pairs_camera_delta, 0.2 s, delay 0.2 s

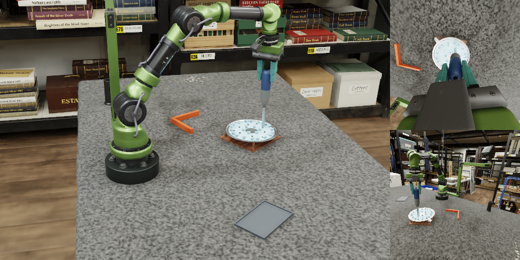R 249 -186 1660, 3 87 49, 90 19 -39, 34. Camera 1534, 1 -90 -43

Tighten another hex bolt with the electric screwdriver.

position x=+0 y=-2 z=-2 rotation rx=-0.2 ry=-0.1 rz=+0.2 grip=-34
